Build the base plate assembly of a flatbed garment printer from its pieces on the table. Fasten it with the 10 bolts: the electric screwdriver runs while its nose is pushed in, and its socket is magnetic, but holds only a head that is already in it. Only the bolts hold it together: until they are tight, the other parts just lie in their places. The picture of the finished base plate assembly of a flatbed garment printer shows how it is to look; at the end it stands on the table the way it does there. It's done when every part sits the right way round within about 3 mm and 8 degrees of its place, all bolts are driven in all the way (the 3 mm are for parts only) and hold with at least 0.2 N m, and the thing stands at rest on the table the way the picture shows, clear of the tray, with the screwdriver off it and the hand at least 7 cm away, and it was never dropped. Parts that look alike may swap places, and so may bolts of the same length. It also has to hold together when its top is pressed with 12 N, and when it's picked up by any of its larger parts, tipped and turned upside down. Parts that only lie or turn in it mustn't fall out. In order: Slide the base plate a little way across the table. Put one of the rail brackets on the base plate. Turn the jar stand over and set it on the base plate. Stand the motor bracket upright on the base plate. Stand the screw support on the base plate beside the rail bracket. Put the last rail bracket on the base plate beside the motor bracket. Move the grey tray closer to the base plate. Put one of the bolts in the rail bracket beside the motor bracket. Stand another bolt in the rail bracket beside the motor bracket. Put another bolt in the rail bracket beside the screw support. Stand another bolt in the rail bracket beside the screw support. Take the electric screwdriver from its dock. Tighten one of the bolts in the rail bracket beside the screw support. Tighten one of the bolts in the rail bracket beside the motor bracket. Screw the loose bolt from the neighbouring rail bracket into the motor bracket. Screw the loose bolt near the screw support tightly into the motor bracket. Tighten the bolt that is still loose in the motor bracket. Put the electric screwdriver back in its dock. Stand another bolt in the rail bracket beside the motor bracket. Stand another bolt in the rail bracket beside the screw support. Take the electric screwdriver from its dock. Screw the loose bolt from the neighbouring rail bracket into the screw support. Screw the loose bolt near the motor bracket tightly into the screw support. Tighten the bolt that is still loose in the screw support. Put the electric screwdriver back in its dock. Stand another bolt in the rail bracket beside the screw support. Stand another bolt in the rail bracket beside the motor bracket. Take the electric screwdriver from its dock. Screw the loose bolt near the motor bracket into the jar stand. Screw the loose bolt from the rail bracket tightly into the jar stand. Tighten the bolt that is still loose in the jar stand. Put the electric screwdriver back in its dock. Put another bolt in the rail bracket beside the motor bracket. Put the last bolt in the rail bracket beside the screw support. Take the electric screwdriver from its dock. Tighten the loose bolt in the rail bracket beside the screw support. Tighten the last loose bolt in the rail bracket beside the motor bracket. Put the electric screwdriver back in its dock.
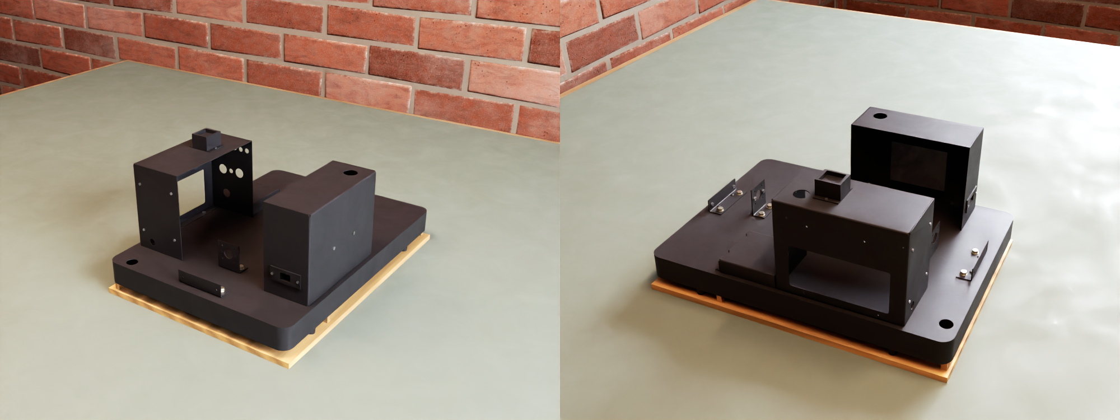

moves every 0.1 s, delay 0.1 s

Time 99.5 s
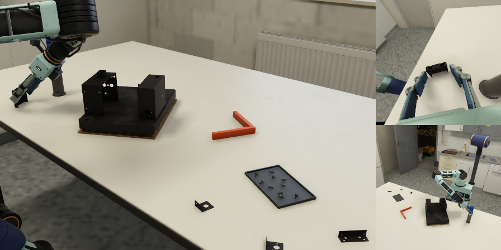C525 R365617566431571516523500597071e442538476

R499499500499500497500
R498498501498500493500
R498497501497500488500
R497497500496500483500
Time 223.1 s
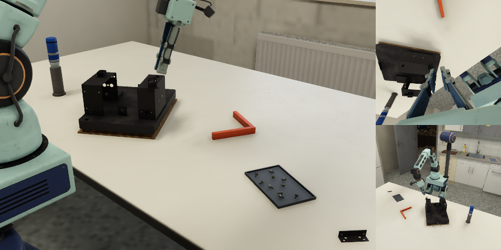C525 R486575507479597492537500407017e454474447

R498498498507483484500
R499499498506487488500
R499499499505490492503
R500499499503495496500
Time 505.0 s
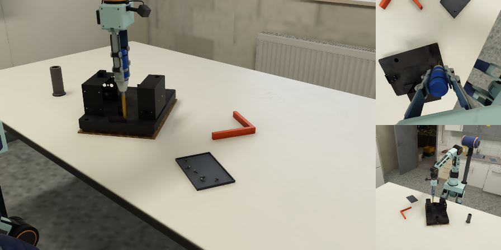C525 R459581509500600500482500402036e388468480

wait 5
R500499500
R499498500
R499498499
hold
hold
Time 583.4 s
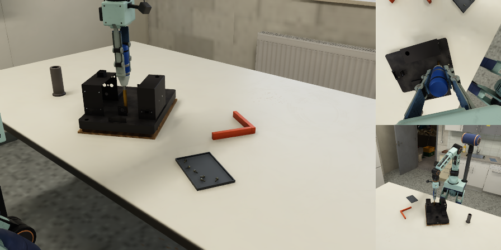C525 R458580520500600500482500402036e392464486

hold
R500499500
hold
hold
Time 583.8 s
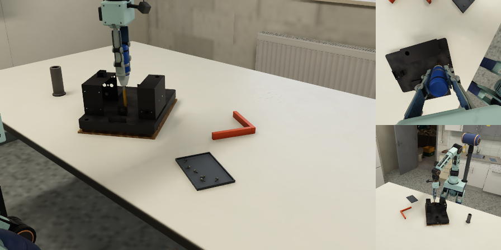C525 R458580520500600500482500402036e392464486

hold
hold
hold
hold
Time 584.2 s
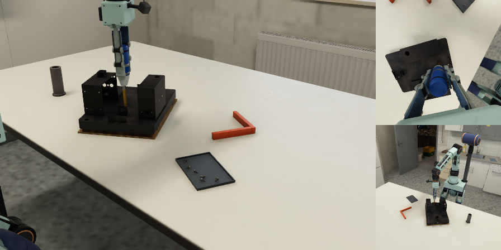C525 R458580520500600500482500402036e392464486

R500501500
R500502500
R500502500
hold
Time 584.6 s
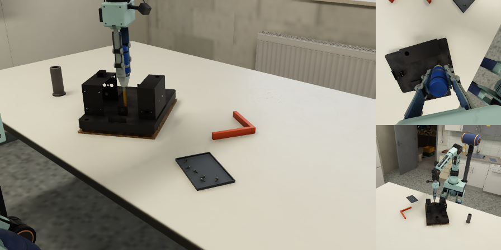C525 R459581520500600500482500402036e392465486

hold
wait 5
R499501500
R499503500
R500504500
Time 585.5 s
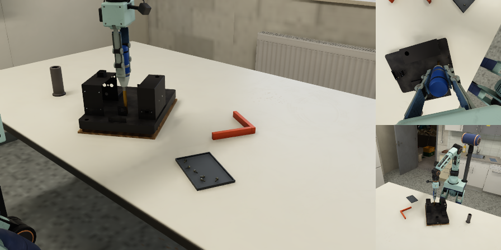C525 R458581520501600500482500402036e392465486

R500504500
hold
hold
hold
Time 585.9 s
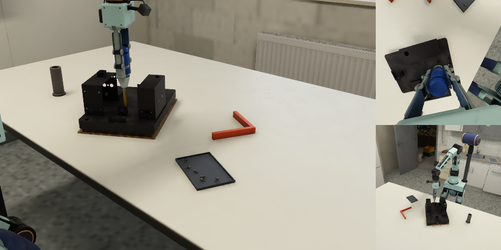C525 R458582520501600500482501402036e392465486

hold
R500503500
hold
hold
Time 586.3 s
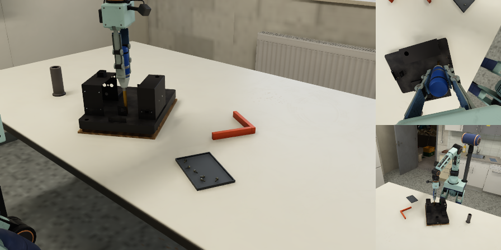C525 R458582520500600500482501402036e392465487

hold
hold
hold
hold
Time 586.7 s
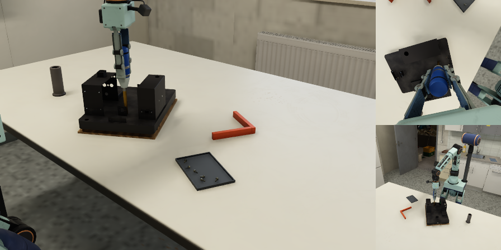C525 R458582520500600500482500402036e392465487

hold
hold
hold
hold
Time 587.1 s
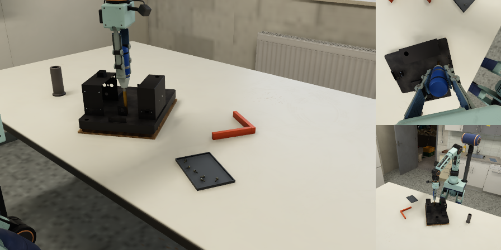C525 R458582520500600500482500402036e392465487

hold
R500503500
hold
hold
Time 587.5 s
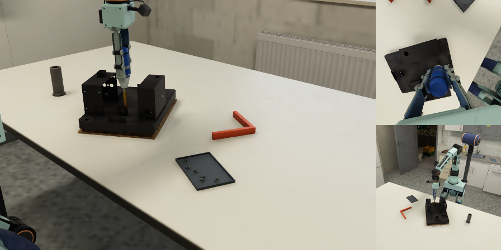C525 R459582520500600500482501402036e392465487

R499502500
hold
hold
hold
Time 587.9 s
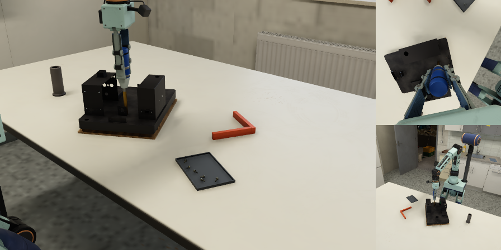C525 R458582520501600500482501402036e392465487

R500502500
hold
R500503500
hold
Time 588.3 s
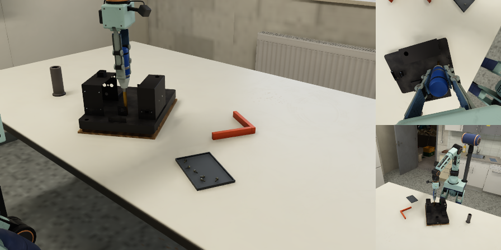C525 R458582520501600500482501402036e392465487

hold
hold
hold
hold
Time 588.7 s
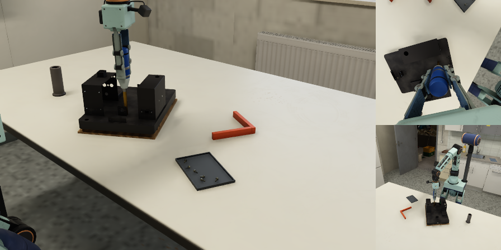C525 R458582520501600500483500402036e392465487

hold
hold
hold
hold
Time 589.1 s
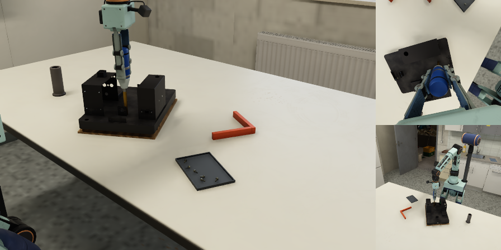C525 R459582520501600500482501402036e392465487

hold
hold
hold
hold
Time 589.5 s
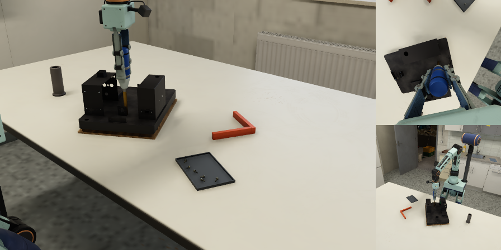C525 R459582520501600500482501402036e392465487

hold
hold
hold
hold
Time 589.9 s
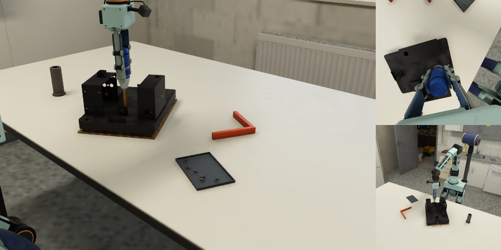C525 R459582520501600500482501402036e392465487

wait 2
R500501500
R500498500
R500496500
R500495500
R500494500
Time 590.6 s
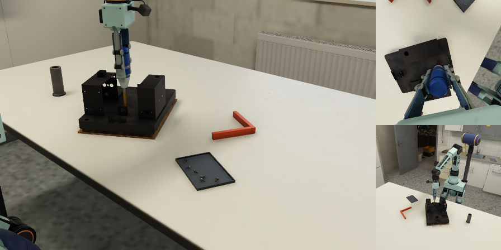C525 R459582520500600500482500402036e392465486

hold
R500498500
hold
hold
hold
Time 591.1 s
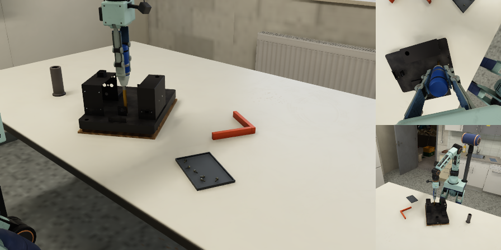C525 R458580520500600500482500402036e392464486

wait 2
R500497500
R500493500
R498488500
R495485501
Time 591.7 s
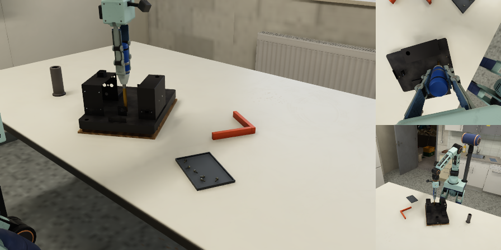C525 R458577520500600500482500402036e391464485

R494485502
R493486502
R493489502
R494494502
